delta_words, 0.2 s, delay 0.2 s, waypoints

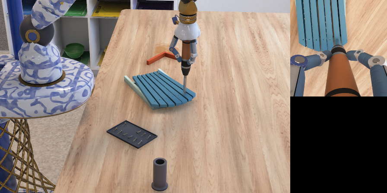R 149 721 1595, 2 100 8, 100 -1 -7, 29, tips 0 -23 146, 20 13 146, -18 11 145. Base. Camera 903, 0 48 88, 100 0 0

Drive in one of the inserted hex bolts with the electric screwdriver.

R right 1 near 1 cw 1 tipright 1 close 15t500522489i473482483m525485483 B500500500
